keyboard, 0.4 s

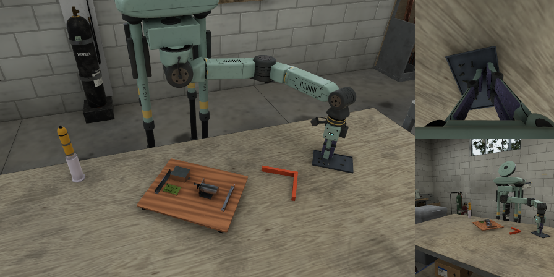R 460 758 948, 0 100 0, 52 0 85, 7. Base. Camera 779, -1 58 81, 100 1 0

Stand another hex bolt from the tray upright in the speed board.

> a6 r24 s6 q6
